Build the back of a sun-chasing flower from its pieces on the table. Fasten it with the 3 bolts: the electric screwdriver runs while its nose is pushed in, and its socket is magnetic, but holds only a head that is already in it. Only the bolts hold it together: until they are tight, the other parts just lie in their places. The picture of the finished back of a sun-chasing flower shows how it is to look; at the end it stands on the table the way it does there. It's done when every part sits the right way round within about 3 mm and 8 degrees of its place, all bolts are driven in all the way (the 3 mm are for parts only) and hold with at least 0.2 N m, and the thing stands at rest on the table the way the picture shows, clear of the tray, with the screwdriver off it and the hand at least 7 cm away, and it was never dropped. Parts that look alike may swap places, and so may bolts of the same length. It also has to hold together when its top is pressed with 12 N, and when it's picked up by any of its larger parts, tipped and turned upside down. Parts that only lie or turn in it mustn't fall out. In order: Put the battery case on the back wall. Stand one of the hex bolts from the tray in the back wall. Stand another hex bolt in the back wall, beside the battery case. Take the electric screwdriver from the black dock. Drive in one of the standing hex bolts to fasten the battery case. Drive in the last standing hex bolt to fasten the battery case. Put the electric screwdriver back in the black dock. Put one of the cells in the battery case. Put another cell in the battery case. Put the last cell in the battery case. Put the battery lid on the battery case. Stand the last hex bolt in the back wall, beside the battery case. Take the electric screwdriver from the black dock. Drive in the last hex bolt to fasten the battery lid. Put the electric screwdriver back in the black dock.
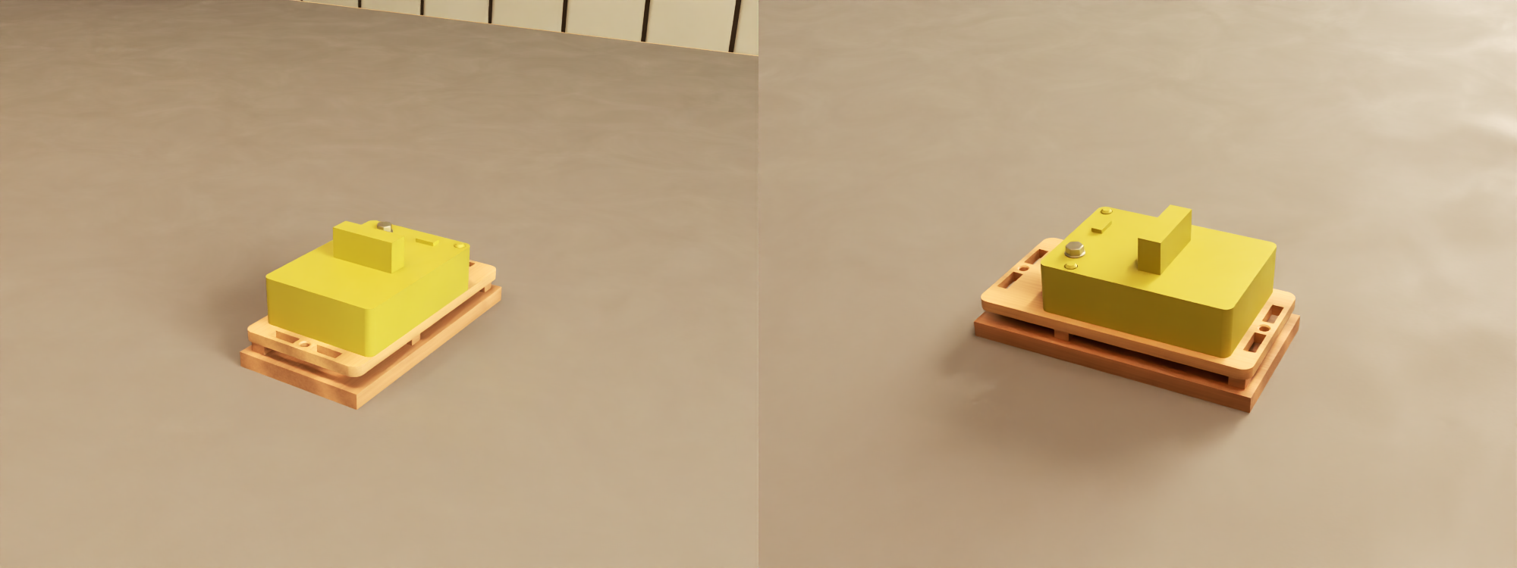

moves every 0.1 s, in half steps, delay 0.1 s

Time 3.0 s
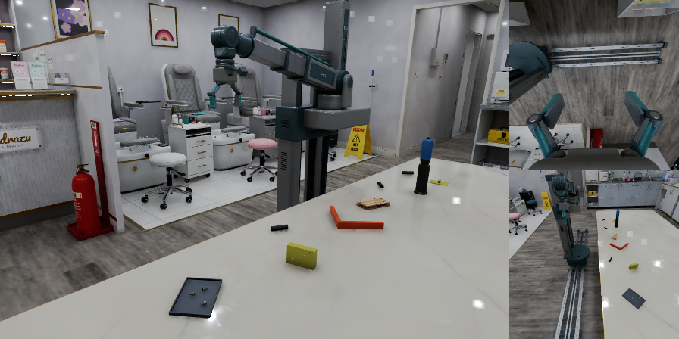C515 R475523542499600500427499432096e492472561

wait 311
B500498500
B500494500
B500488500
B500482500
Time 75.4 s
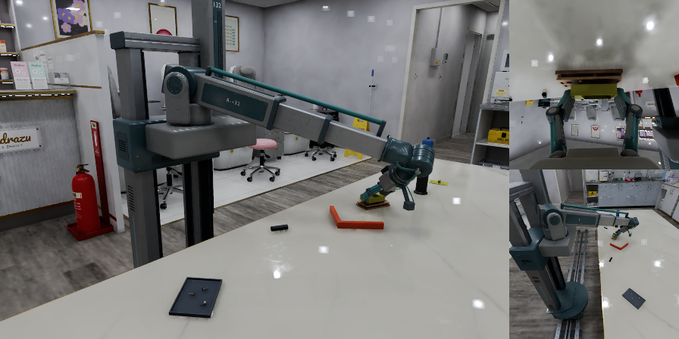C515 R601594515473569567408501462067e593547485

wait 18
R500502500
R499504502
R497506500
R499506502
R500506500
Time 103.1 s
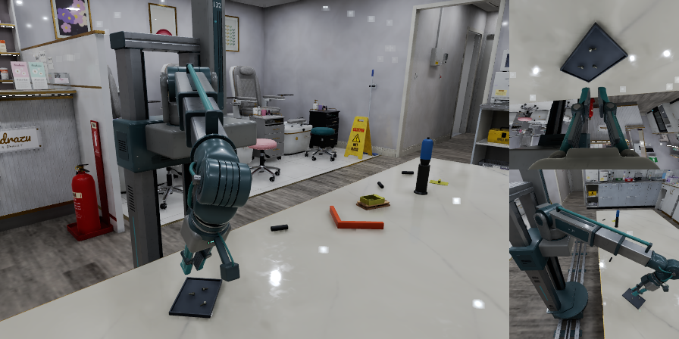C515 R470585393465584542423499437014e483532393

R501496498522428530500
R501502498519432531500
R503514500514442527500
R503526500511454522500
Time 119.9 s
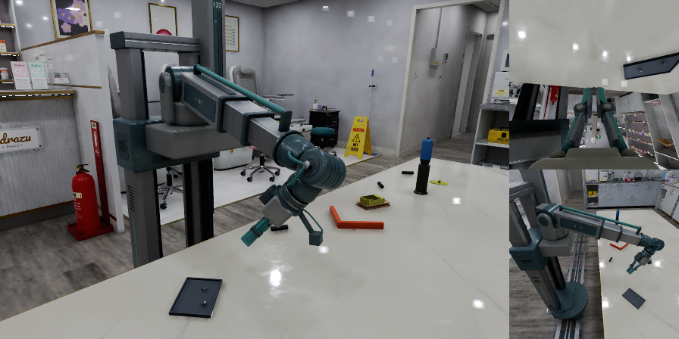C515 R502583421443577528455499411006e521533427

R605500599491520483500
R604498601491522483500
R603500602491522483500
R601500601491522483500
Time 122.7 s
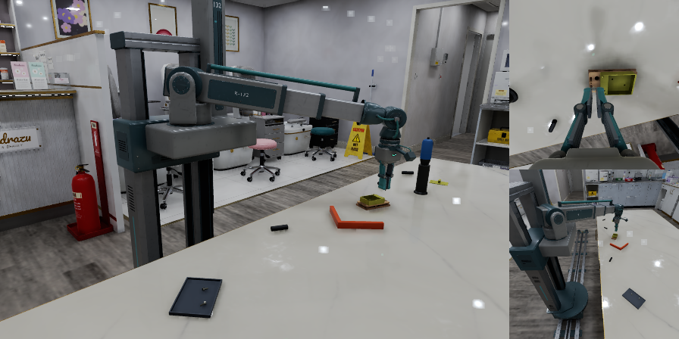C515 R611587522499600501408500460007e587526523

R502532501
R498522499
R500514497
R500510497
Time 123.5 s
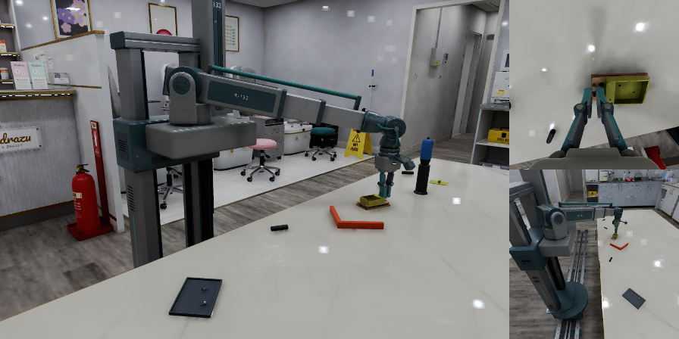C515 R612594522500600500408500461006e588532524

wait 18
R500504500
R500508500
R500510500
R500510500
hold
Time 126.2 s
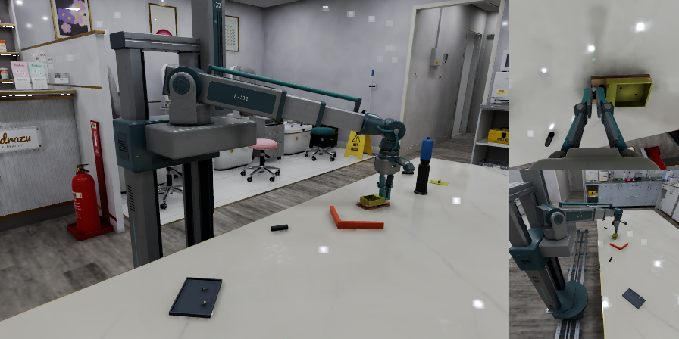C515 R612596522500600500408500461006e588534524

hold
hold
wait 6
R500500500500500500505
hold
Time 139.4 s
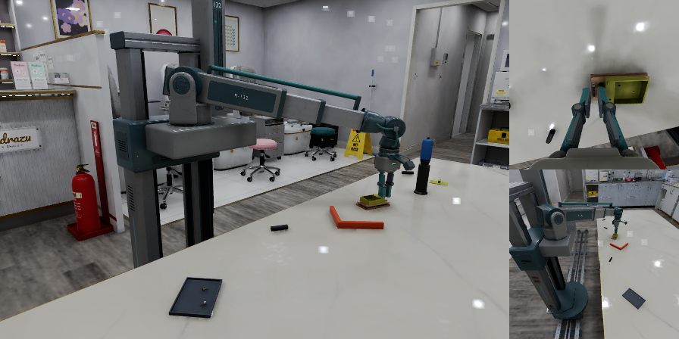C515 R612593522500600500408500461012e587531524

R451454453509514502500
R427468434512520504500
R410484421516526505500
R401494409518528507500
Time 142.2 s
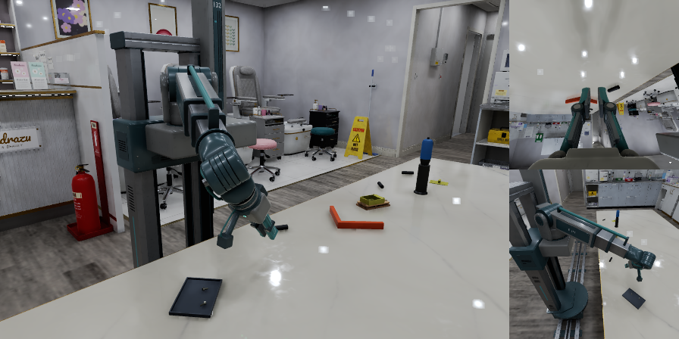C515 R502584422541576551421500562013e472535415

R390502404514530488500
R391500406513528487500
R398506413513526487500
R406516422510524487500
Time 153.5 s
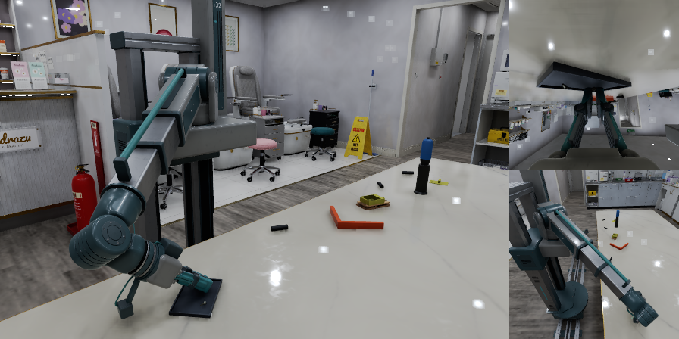C515 R472598397563563546441500581006e439553395

R508440506500498500500
R518434517499494502500
R537440534496490505500
R560454553494484508500
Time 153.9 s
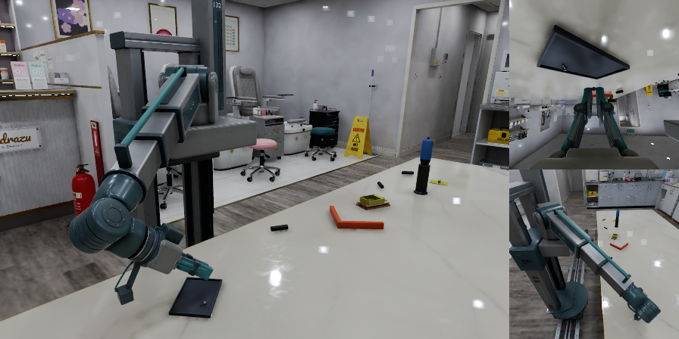C515 R473590398562563546440500580006e440546396

R581470572491478511500
R598484586487474513500
R606492595487472513500
R610496600484470513500
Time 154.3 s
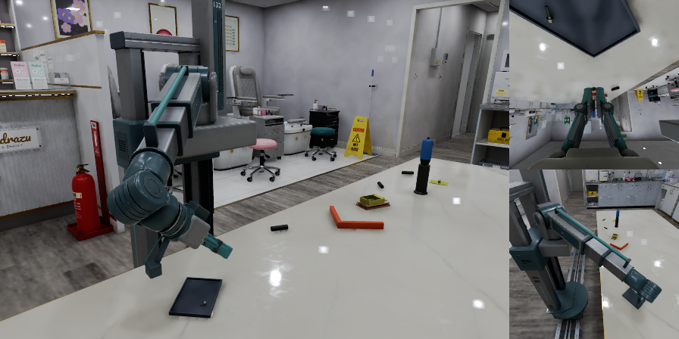C515 R484584408553569549432500573006e453538404

R610496600484470513500
R610496603484468513500
R610496603484470510500
R609496604484470510500
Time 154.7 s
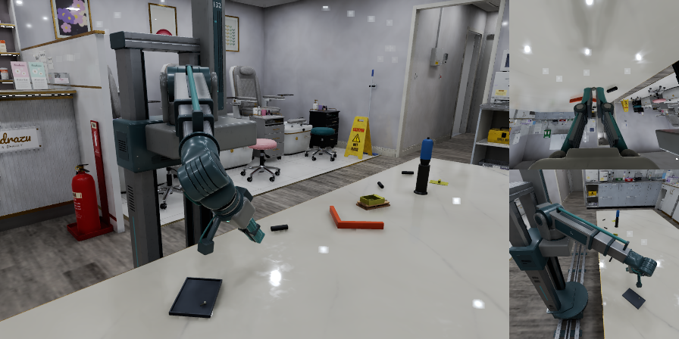C515 R502583423540576551421500561006e474534418

R609496604483470509500
R610498606483470509500
R613498605481470508500
R611498604482470506500
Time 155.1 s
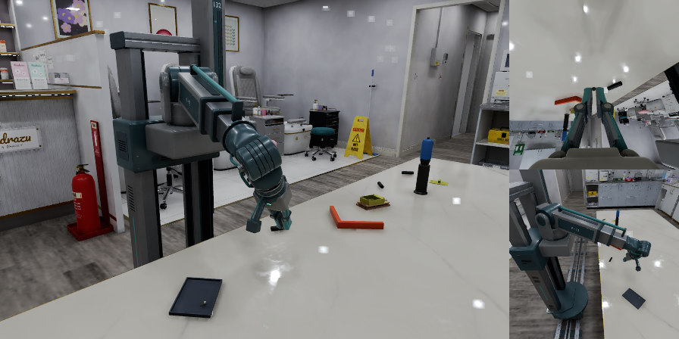C515 R519583439526583549412500547006e494530433

R610498603482470506500
R608498602482470506500
R609498604481470505500
R612498607482470503500
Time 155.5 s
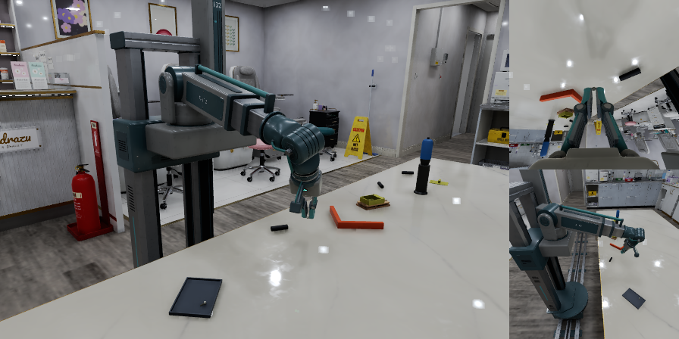C515 R537583455514589544405500532006e513527450

R610498608480468502500
R609498607480470502500
R607500606482470501500
R606502605482470501500
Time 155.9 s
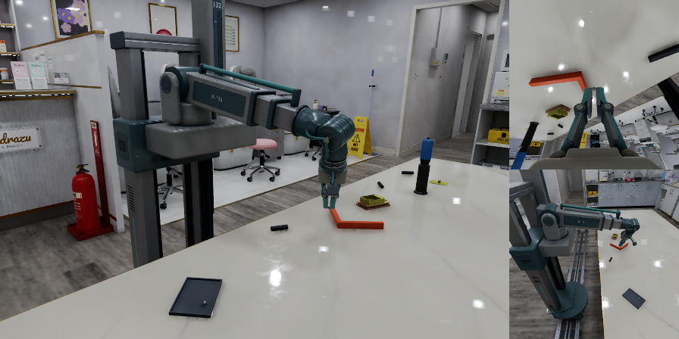C515 R556582474504594534401500514006e536524472

R607502603482468501500
R608500602480470499500
R608498602481470498500
R607498603480470497500
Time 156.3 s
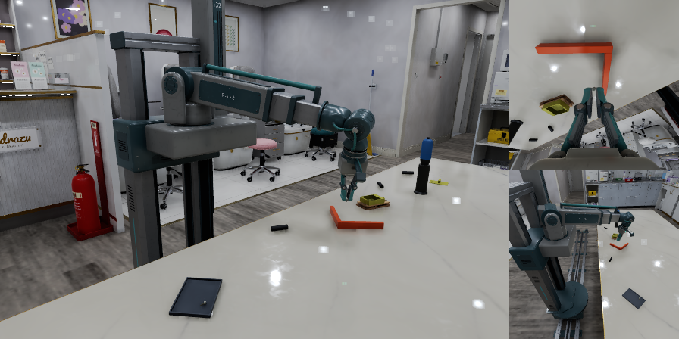C515 R573583490499597524400500497006e553523489

R606498605481470495500
R606498605481468495500
R605500606481468495500
R606500605481470495500
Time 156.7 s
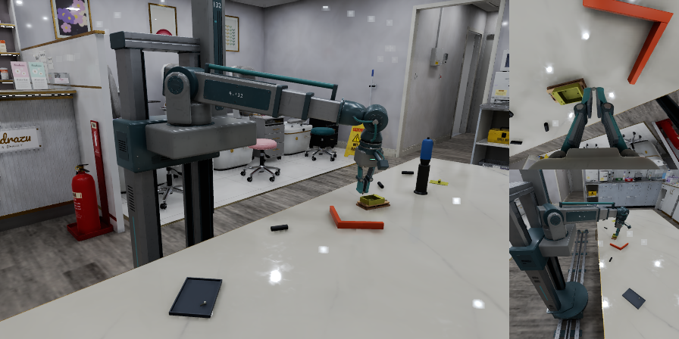C515 R590582506497599513402500480006e569522507

R600506600482472493500
R591514591485474493500
R572526573488480496500
R551538551492486497500
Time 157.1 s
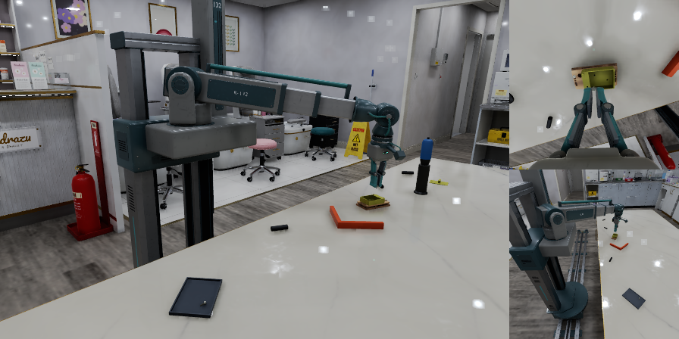C515 R605583521499600503406500465006e582524523

R530544529
R514546514498496499500
R503540505
R499530502
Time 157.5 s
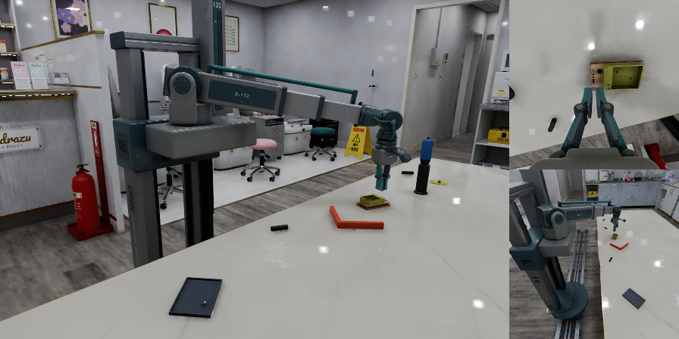C515 R611590526500600501408500461006e586529527

R498520499
hold
R501508498
hold
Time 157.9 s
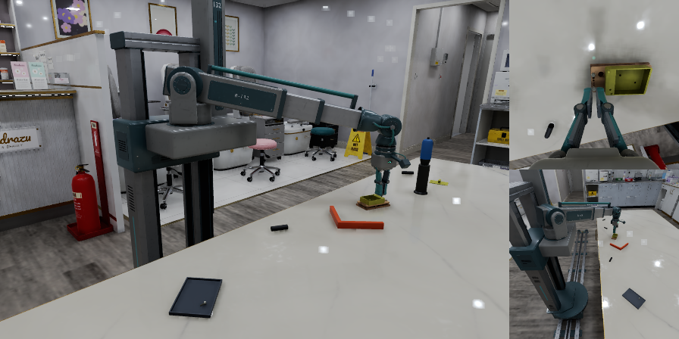C515 R610593526500600501408500461006e586531527

R500502500
hold
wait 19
R500504500
R500506500
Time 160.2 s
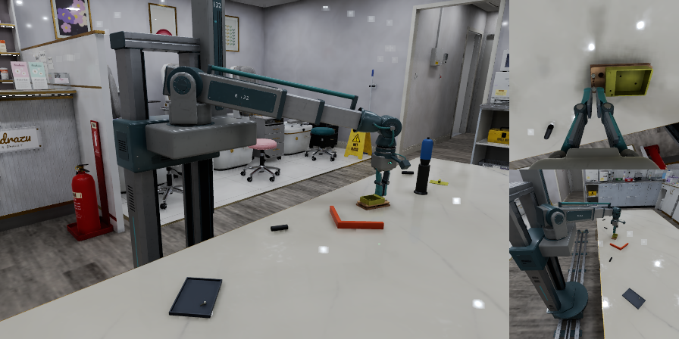C515 R610594526500600501408500461006e586532527

R500508500
R500508500
R500508500
R500508500
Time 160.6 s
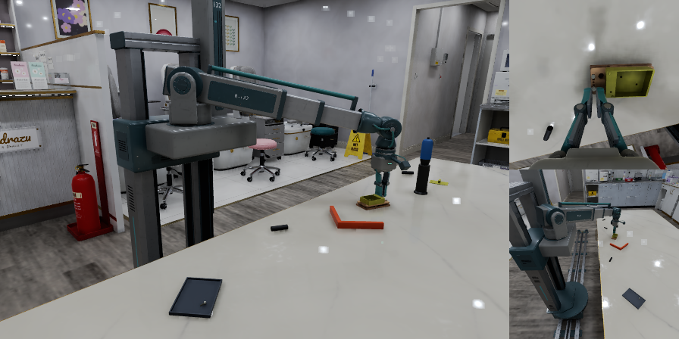C515 R610595526500600501408500461006e586533527

R500506500
R500506500
hold
hold
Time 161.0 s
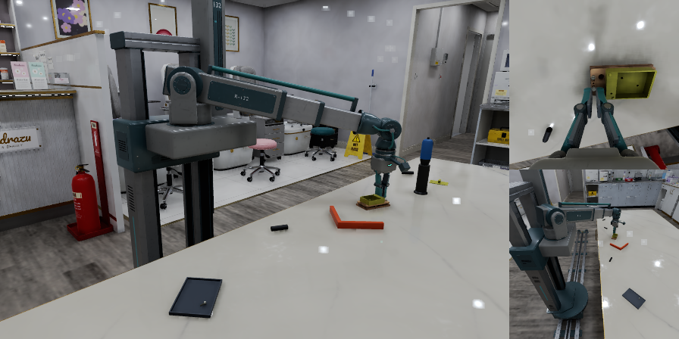C515 R610596526500600501408500461006e586534527

hold
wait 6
R500500500500500500515
R500500500500500500505
hold
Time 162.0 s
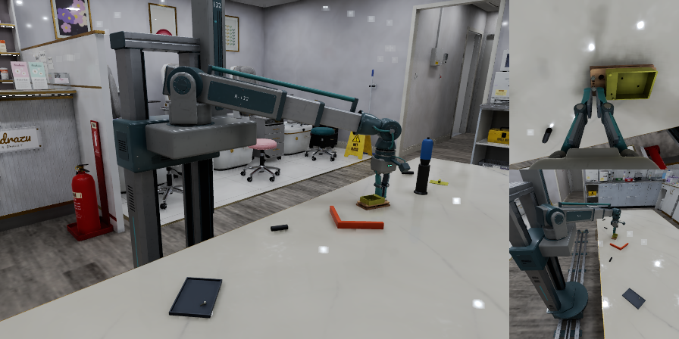C515 R610596526500600501408500461008e586534527

hold
hold
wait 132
R500498500
R500490500
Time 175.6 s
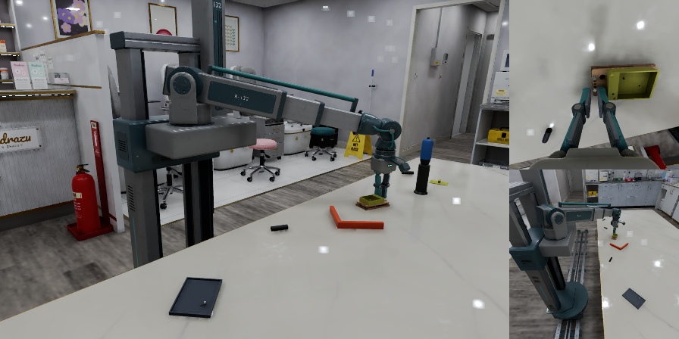C515 R610596526500600501408500461011e586534527

R502478501
R502458501
R506438502500500500540
R515416504500500500540
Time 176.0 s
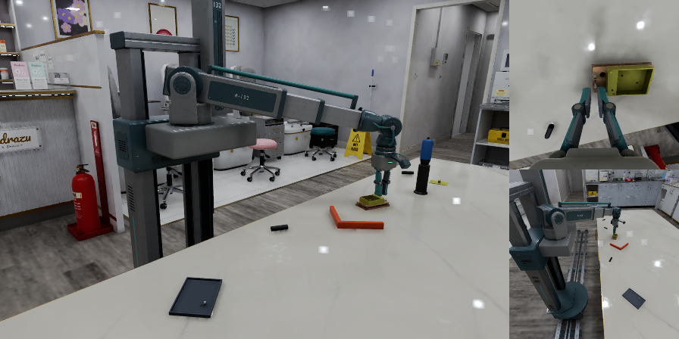C515 R611592526500600501408500461011e586532527

R525400510500500500540
R538388517500500500540
R547382525500500500534
R556378529
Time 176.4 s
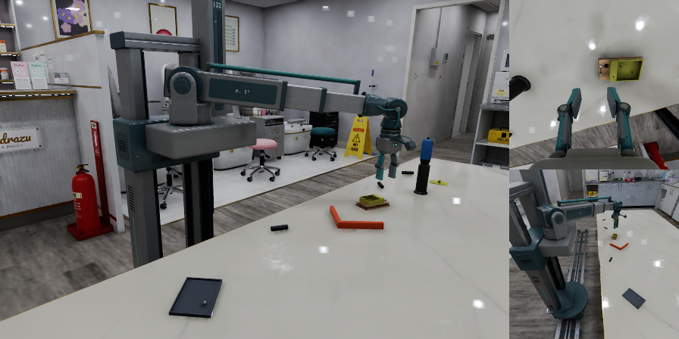C515 R615577528500600501408500461052e589519528

R561374533
R565372534
R565374534
R567378535500498500500
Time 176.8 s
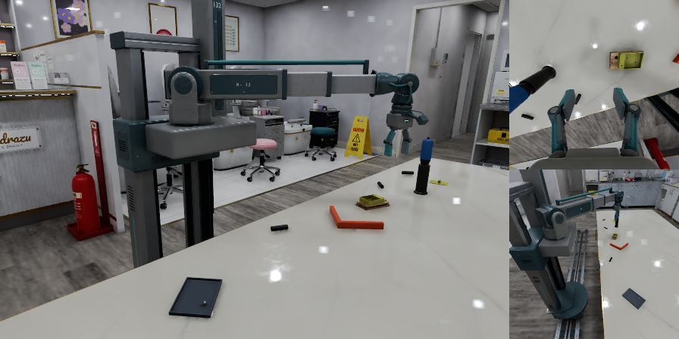C515 R624557533500600500408500461064e597503532

R570386538
R579402542
R591422547
R604450552
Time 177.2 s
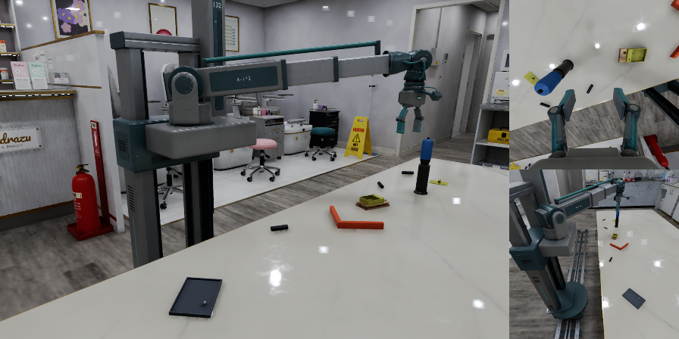C515 R637538539500600500408500460064e612484539

R610472557
R607496555
R593512546
R569522535
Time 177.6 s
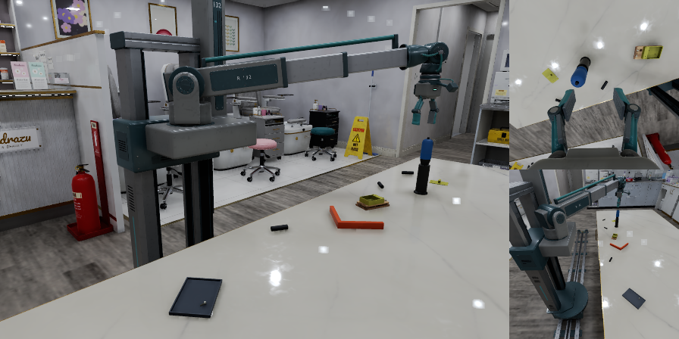C515 R652535547500600500408500460064e625481545

R544526525
R523524513
R511518506
R504514501
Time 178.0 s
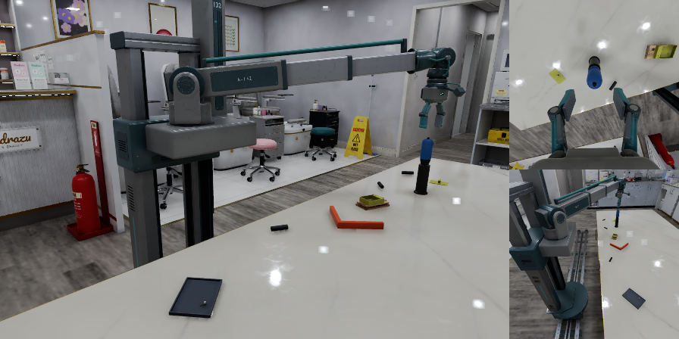C515 R659539551500600500408500460064e634484549

hold
hold
R500502500
hold
hold
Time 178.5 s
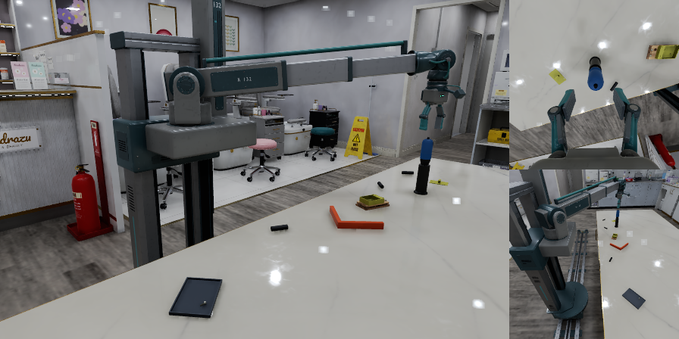C515 R659540551500600500408500460064e634486549

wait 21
R497506500
R497514500
R494532501
R494550501
R494572501
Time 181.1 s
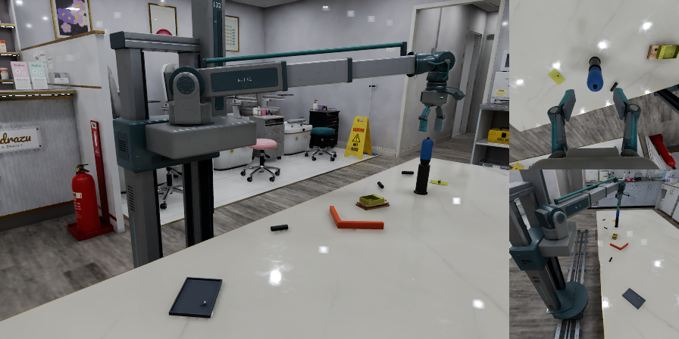C515 R659542551500600500408500460064e634487549

R497586500
R497598500
R500600500
R500592500
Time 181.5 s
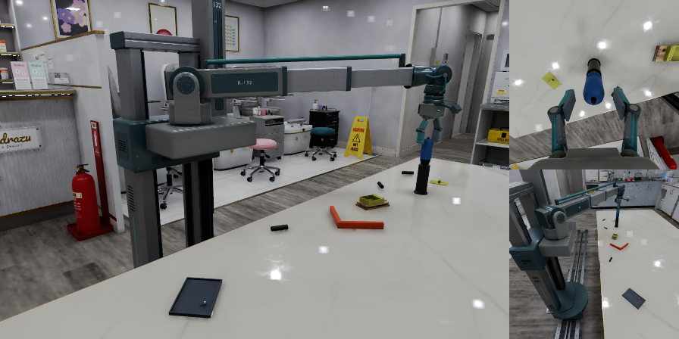C515 R658556551500600500408500460064e633502549

R501576498
R498556499
R500536500
R500522500
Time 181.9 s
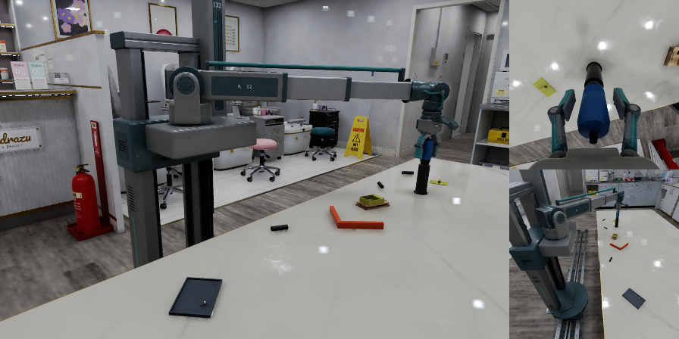C515 R658567551500600500408500460064e633510549

R500512500
R500506500
hold
hold
hold
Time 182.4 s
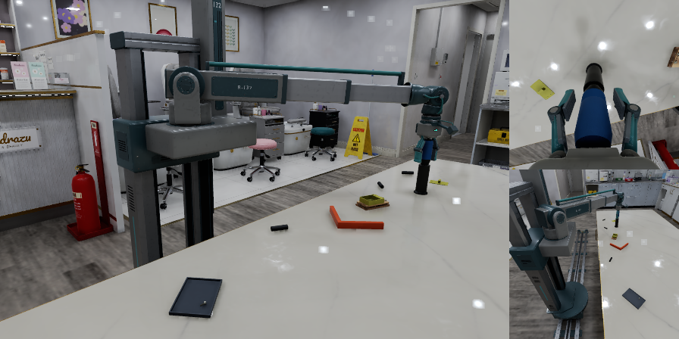C515 R658570551500600500408500460064e633512549

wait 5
R500504500500500500460
R500504500500500500460
R500504500500500500460
R500504500500500500461
hold
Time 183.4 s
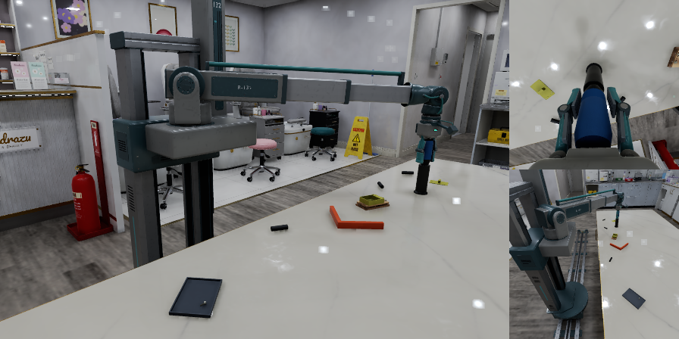C515 R658570551500600501408500460037e633512549

hold
hold
hold
hold
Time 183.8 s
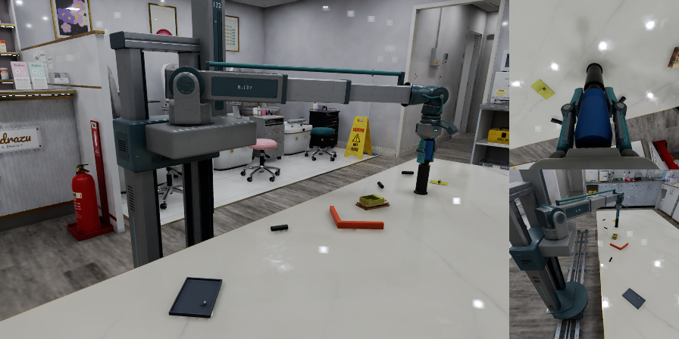C515 R659570551500600501408501460036e633512549

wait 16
R497502500
R499496502
R499484502
R499464502
R497438500
R498416499
R498404499
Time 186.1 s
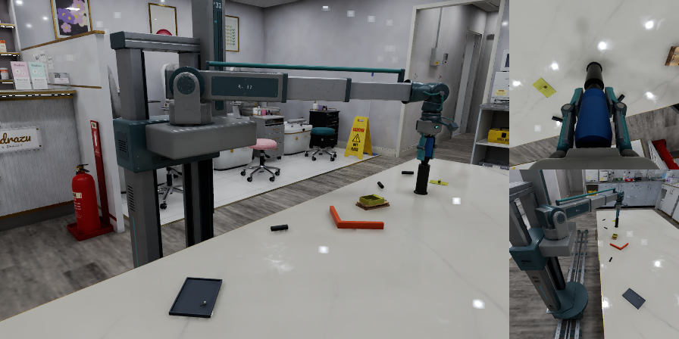C515 R658564551500600500408500460036e633506549

R498396499
R496396502
R493402499
R485414493
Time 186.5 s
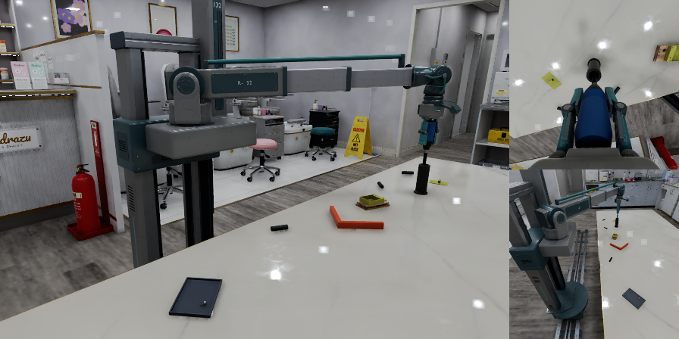C515 R658551551500600501408500460036e633495549

R467438481
R445466466
R421498452
R401522441
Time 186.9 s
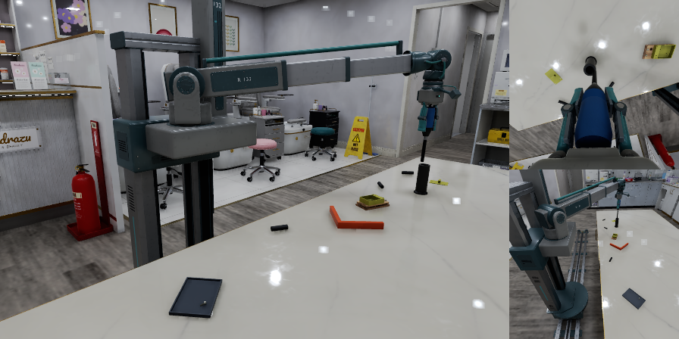C515 R653540548500600500408500460036e626486545

R390536436
R384544433
R382544429
R381544431
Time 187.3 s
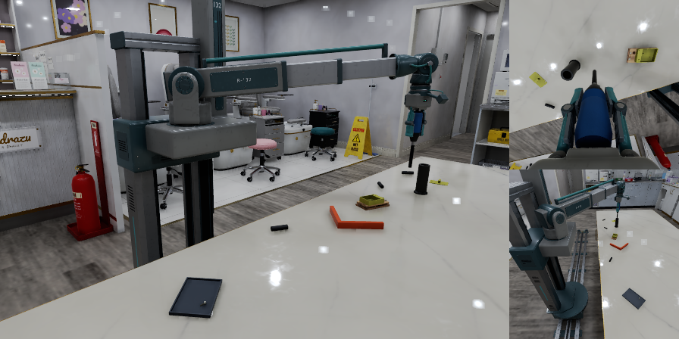C515 R636546538500600501408501460036e608492536

R384542431
R392542437
R410540446
R432536461
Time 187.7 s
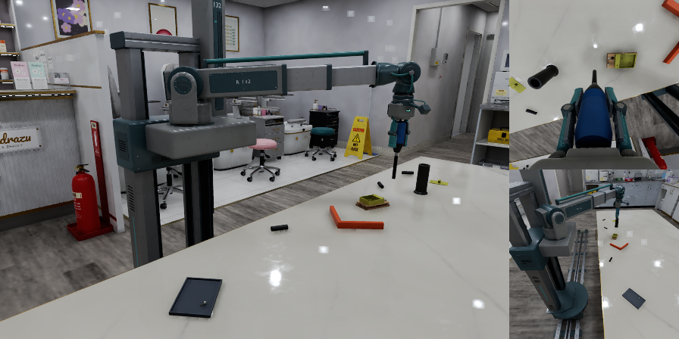C515 R620552529500600501408501460036e594496529

R459530475
R477524487
R491516495
R497508498
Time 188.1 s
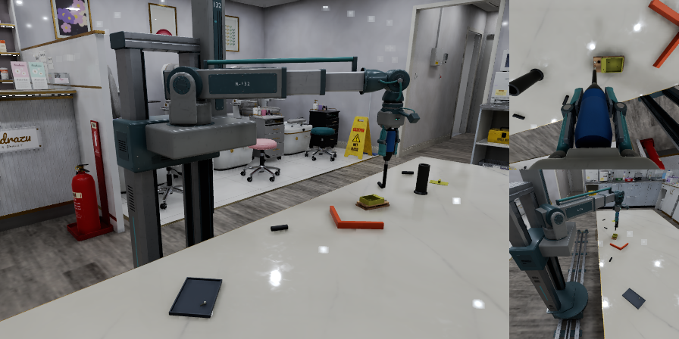C515 R611557524500600501408500460036e586501525

hold
R500500500
hold
hold
hold
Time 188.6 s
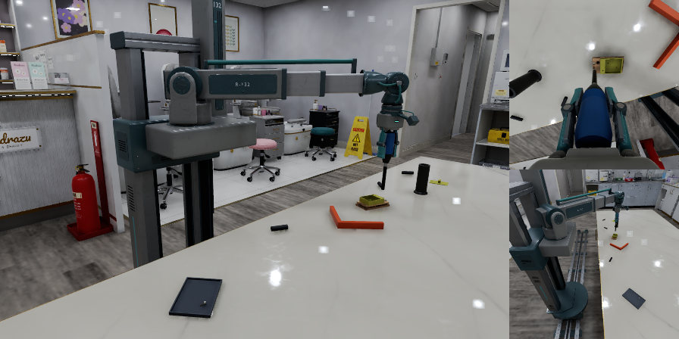C515 R611559523500600500408500460036e586502525

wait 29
R500502500
R500510503
R499520504
R499530507
R499534507
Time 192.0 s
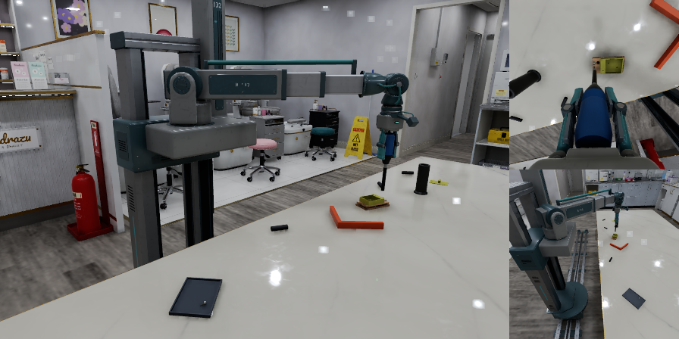C515 R611561524500600500408500460036e586504526

R498532506
R499524504
R500518503
R500512500
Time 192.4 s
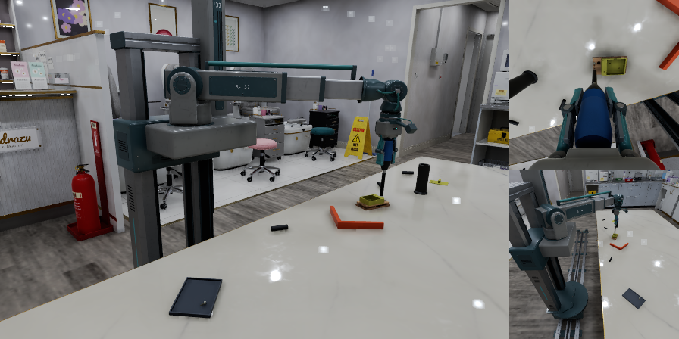C515 R611565525500600500408500460036e586508526

R500510500
R500510500
R500510500
R500512500
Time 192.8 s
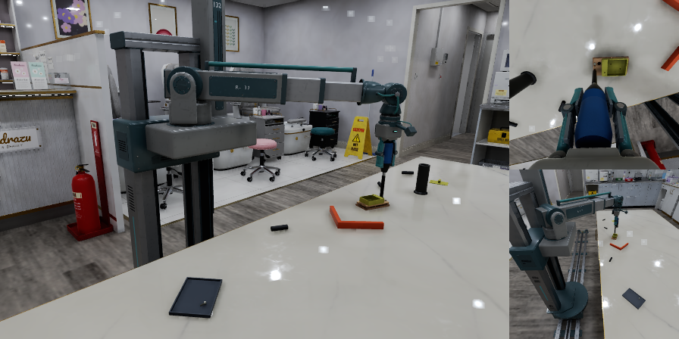C515 R611567525500600500408500460036e586510526

R500512500
hold
R500504500
R500498500
